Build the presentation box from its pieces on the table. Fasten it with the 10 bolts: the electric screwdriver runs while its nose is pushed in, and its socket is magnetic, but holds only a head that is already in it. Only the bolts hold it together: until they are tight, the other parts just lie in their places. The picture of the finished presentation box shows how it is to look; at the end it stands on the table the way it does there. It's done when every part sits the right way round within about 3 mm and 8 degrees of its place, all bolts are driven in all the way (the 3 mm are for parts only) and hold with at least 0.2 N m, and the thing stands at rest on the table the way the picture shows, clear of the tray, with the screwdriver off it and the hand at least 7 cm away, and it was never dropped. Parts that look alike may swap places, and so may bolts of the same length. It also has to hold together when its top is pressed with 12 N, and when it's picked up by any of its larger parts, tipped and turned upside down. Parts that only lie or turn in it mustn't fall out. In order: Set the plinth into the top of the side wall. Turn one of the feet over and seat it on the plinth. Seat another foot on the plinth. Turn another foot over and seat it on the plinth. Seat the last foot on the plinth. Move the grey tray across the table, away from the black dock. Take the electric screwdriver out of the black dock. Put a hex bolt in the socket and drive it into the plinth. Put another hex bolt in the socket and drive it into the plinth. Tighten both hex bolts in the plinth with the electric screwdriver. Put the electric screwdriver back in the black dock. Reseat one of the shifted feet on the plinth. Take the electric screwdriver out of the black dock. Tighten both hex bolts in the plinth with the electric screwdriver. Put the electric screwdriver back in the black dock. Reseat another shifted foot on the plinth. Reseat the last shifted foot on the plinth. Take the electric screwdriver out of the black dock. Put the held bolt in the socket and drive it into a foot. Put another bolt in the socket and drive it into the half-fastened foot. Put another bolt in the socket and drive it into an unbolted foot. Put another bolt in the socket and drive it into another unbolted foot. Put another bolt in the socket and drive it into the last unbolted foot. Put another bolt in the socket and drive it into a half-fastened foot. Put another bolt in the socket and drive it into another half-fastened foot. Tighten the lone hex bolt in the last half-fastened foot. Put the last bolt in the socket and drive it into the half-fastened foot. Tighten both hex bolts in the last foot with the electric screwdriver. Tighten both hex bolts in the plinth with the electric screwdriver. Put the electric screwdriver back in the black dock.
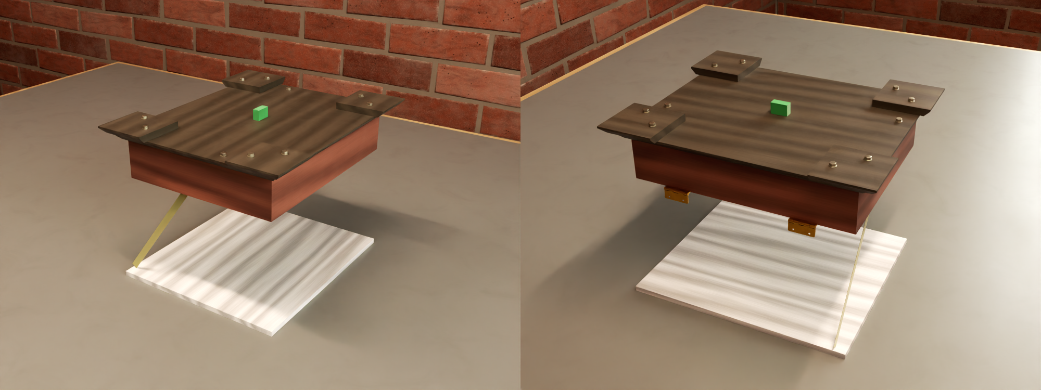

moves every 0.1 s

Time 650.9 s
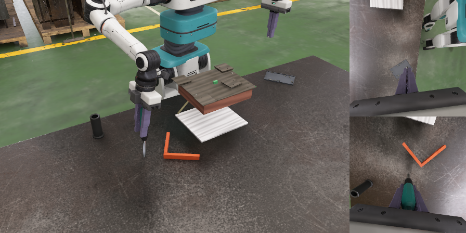C537 R470674456486598490559500420027e432587517 L615645604500600500433500574002e640584674

hold
hold
hold
hold
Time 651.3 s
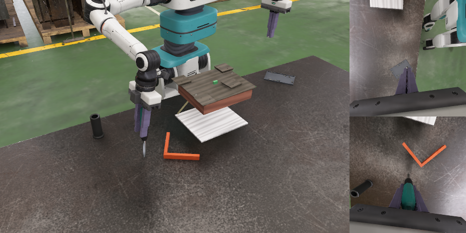C537 R470674456486598490559500420027e432587517 L615645604500600500433500574002e640584674

hold
hold
hold
hold
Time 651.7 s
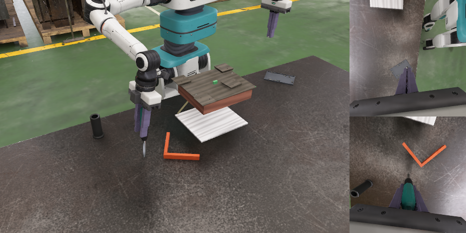C537 R470674456486598490559500420027e432587517 L615645604500600500433500574002e640584674

hold
hold
hold
hold
